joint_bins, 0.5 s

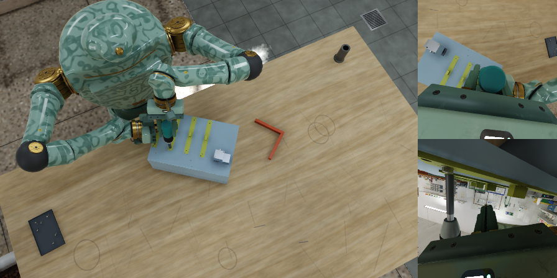R joints 132 22 -130 139 133 46 -82, 401 83 192, 26 94 -20, -90 16 -40, 2. L joints 124 29 -69 124 129 -115 112, 455 46 298, 45 -24 -86, -40 -92 5, 34. Torso joints 179. Base. Camera 864 8 1384, -29 13 -95, 43 90 0

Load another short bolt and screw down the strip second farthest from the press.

128 128 128 128 128 128 128 0 129 128 128 128 129 128 128 3 128 128 128 128
